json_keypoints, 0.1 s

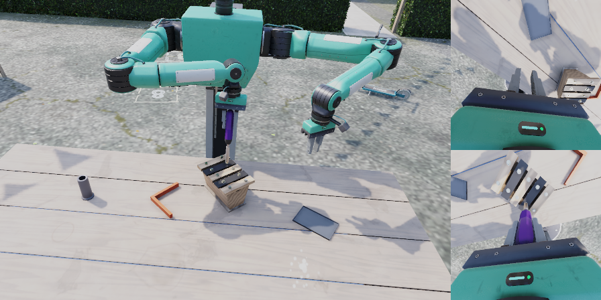R 416 63 1048, 12 -1 -99, -9 -100 -1, 29. L 481 372 1013, -1 0 -100, 50 -86 0, 22. Base. Camera 1412 95 1659, -81 -4 -59, -7 100 4
{"right": {"points": [401.2, 63.4, 1167.0, 418.3, 87.2, 1048.0, 414.1, 38.2, 1047.8]}, "left": {"points": [481.6, 372.7, 1132.6, 491.3, 353.9, 1012.6, 470.1, 390.6, 1012.6]}, "base": [0.0, 0.0, 0.000]}

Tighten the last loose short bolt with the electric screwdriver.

{"right": {"points": [401.5, 63.5, 1165.2, 417.4, 72.7, 1046.2, 415.6, 52.4, 1046.2]}, "left": {"points": [481.7, 372.6, 1132.5, 491.5, 353.8, 1012.5, 470.0, 390.8, 1012.5]}}
